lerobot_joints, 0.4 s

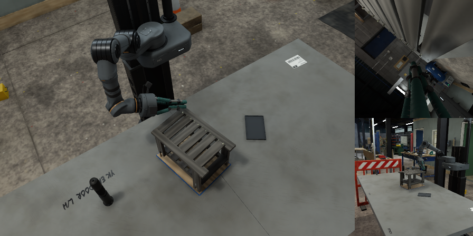R joints 70 -34 51 119 41 87 -105, 448 -70 247, 26 90 -35, -10 -33 -94, 9. Torso joints 802. Base. Camera 1176 -459 1242, -54 26 -80, 53 84 -8
{"j1.pos": 70.0, "j2.pos": -33.9, "j3.pos": 51.1, "j4.pos": 119.0, "j5.pos": 41.0, "j6.pos": 87.3, "j7.pos": -105.4, "grip.pos": 7, "t1.pos": 802.0, "forward.pos": 0.0, "left.pos": 0.0, "turn_left.pos": 0.0}

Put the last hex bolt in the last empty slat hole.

{"j1.pos": 72.1, "j2.pos": -31.2, "j3.pos": 59.1, "j4.pos": 112.0, "j5.pos": 34.3, "j6.pos": 94.4, "j7.pos": -110.3, "grip.pos": 6, "t1.pos": 802.0, "forward.pos": 0.0, "left.pos": 0.0, "turn_left.pos": 0.0}
